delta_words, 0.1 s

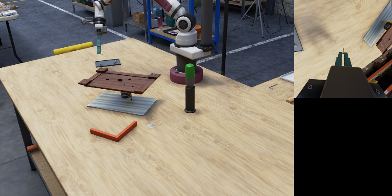R -288 529 1630, -7 89 -46, 13 -45 -88, 6. Camera 667, -3 45 89, 100 6 0

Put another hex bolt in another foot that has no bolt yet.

R right 1 up 15 near 54 tipnear 7 ccw 13 tipleft 8 close 6
